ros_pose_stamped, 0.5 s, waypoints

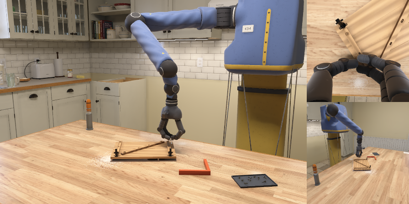R 645 -286 70, 0 0 -100, -3 -100 0, 0, tips 0 -10 159, 15 8 160, -15 7 159. Base. Camera 1840 362 523, -83 -52 -19, -53 85 0
pose: {position: {x: 0.6453, y: -0.2856, z: 0.0702}, orientation: {x: -1.000, y: 0.015, z: -0.002, w: 0.001}}
gripper: {position: 0.0000}
thumb: {thumb_x: 0.0000, thumb_y: -0.0105, thumb_z: 0.1586}
index: {index_x: 0.0152, index_y: 0.0076, index_z: 0.1602}
middle: {middle_x: -0.0152, middle_y: 0.0068, middle_z: 0.1594}
base: {forward: 0.0000, left: 0.0000, turn_left: 0.000}

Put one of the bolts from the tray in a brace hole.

pose: {position: {x: 0.6246, y: -0.3583, z: 0.0718}, orientation: {x: -0.971, y: -0.238, z: -0.001, w: 0.001}}
thumb: {thumb_x: 0.0000, thumb_y: -0.0081, thumb_z: 0.1570}
index: {index_x: 0.0152, index_y: 0.0054, index_z: 0.1586}
middle: {middle_x: -0.0152, middle_y: 0.0070, middle_z: 0.1595}
base: {forward: 0.0000, left: -0.0005, turn_left: 0.000}
